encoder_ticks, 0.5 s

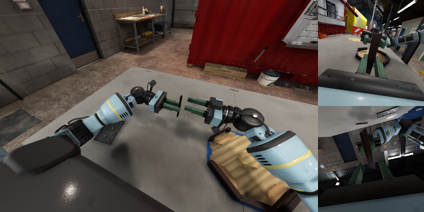R joints 83 24 -56 87 -49 43 -72, 550 53 199, 0 100 0, -100 0 0, 45. L joints 69 35 -37 86 -47 63 -78, 552 99 160, 1 -100 0, -100 -1 0, 20. Torso joints 360. Base. Head 25 45. Camera 205 34 504, 65 30 -70, 42 -91 0
2990,2326,1412,3042,1493,2535,1229,45,2833,2446,1625,3025,1510,2766,1158,20,360,0,0,2048,2327,2555

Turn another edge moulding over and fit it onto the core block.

3002,2291,1397,3024,1477,2514,1238,45,2833,2446,1625,3025,1510,2765,1158,11,360,0,0,2048,2327,2555
